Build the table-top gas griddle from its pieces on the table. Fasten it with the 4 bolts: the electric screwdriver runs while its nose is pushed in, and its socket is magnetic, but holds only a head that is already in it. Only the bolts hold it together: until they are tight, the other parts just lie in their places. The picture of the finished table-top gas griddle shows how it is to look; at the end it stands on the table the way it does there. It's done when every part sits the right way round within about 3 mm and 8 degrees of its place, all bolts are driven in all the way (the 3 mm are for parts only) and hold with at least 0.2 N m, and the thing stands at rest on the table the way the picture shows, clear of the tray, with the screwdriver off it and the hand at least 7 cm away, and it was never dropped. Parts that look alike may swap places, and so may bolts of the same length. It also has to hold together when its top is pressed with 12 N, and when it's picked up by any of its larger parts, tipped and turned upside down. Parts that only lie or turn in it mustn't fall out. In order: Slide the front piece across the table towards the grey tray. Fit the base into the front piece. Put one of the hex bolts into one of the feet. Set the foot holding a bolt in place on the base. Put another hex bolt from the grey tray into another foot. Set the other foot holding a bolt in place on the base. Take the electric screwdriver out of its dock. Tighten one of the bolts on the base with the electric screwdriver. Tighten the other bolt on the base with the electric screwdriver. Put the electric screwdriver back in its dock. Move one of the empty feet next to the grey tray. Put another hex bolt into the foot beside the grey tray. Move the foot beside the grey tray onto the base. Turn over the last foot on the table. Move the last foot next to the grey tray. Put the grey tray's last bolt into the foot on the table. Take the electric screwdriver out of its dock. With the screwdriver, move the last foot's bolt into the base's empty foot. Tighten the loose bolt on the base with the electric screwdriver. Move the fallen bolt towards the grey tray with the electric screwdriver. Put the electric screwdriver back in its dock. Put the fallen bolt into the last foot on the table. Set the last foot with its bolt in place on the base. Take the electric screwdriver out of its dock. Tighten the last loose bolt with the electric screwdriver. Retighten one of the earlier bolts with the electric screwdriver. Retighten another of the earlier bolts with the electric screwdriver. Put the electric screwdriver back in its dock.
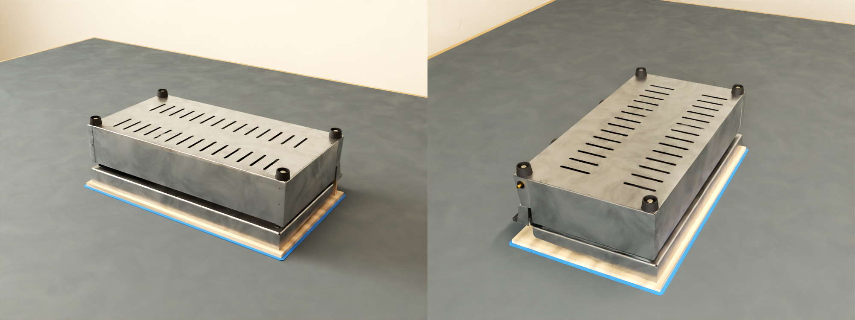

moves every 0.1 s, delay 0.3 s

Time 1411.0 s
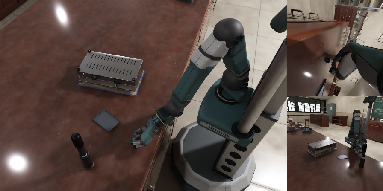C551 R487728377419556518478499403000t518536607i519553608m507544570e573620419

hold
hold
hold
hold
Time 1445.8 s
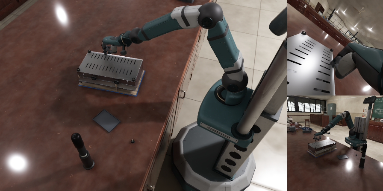C551 R449708496464593508417464543000t521544580i518545624m507544575e564626454

hold
hold
R500506500i500500499
R500509500
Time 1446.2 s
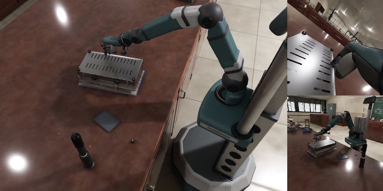C551 R449708496464593508417464543000t521544580i518545624m507544575e564626454

R501512500
R501515500
R500517501
R500520501i500501500
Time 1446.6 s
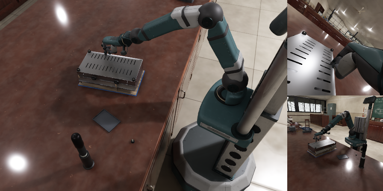C551 R449708496463593508418463543000t521544580i518546624m507544575e564626454

R500523501
R500524501i500502501
Ri500501500
R499525502i499501500
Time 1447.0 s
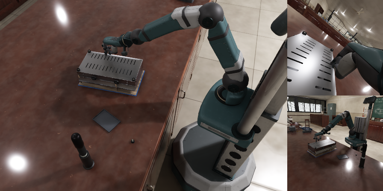C551 R450708496461592508418462543000t521544580i517547624m507544575e564626454

R499526501
R499527501i500499500
Ri500498499
R498526502498500495500i500499500
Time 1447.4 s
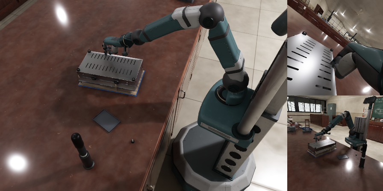C551 R450708496461592509419461543000t521544580i517548624m507544575e564626454

Ri500499500
Ri500501500
R498527502i500499500
hold
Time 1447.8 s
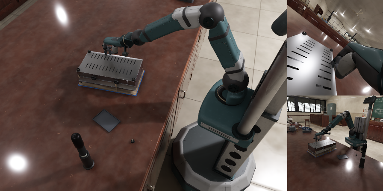C551 R450708496461592509419461543000t521544580i517548625m507543575e564626454

Ri499500500
R496503502500500500500i500499500
hold
R497503501500500500500
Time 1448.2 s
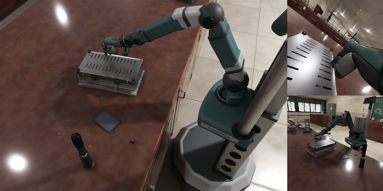C551 R450708496461591509419461543000t521544580i517548625m507543575e564626454

hold
hold
hold
hold
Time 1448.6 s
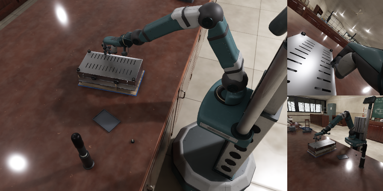C551 R449708496460591509419461543000t521544580i517548625m507544575e565626454

hold
hold
hold
hold
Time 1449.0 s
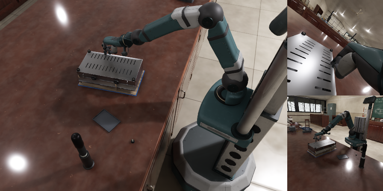C551 R449708496460591509419461543000t521544580i517548624m507544575e565626454

hold
hold
hold
hold
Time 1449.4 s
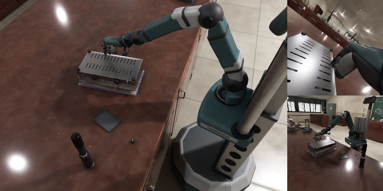C551 R449708496460591509419461543000t521544580i517548624m507544575e565626454

Ri500501500
hold
hold
Ri500502501
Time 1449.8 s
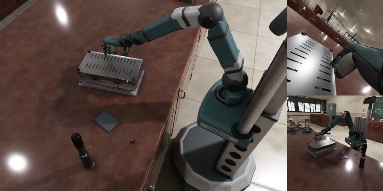C551 R449708496460591509419461543000t521544580i517547624m507544575e565626454

hold
hold
R499502500
R499498500i499501500
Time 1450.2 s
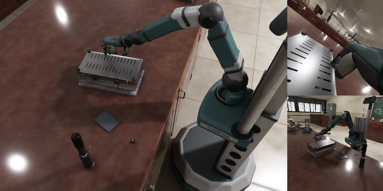C551 R449708496460591509419461543000t521544580i517547624m507544575e565626454

R499493500
R499487500
R499480500i500502501
R500474500i500502501
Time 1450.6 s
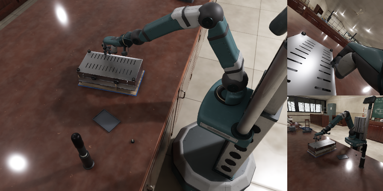C551 R449707496461592508418461543000t521544580i517547624m507544575e565626454

R500471500
R501474500
R500482500
R500492500
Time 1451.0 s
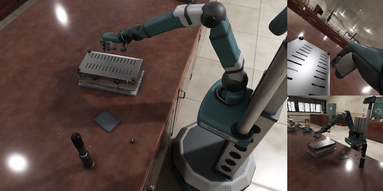C551 R449697496461592508418461543000t521544580i517548625m507544575e569624452

hold
hold
hold
hold
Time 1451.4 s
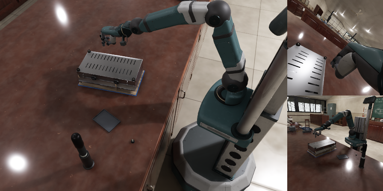C551 R449693496461592508418461543000t521544580i518548625m507544575e570623452

hold
hold
hold
hold
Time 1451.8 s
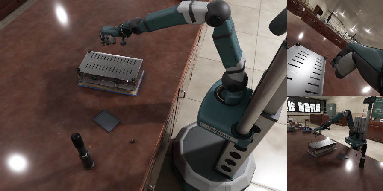C551 R449693496461592508418461543000t521544580i518548625m507544575e570623452

hold
hold
hold
hold
